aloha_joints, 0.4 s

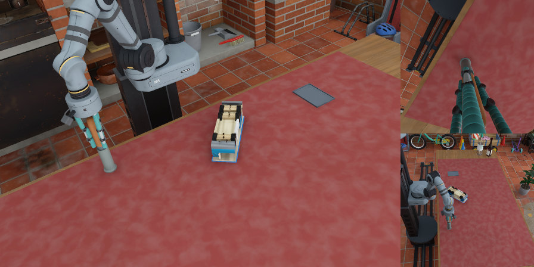R joints 33 21 15 119 -14 54 121, 367 -330 129, 0 0 -100, 17 98 0, 32. Torso joints 676. Base. Camera 1429 -386 906, -72 29 -63, 46 88 -13
[0.577, 0.374, 0.266, 2.075, -0.242, 0.935, 2.113, 0.25, 0.676, 0.000, 0.000, 0.000]

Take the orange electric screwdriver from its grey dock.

[0.599, 0.347, 0.255, 2.076, -0.253, 0.948, 2.121, 0.00, 0.676, 0.000, 0.000, 0.000]
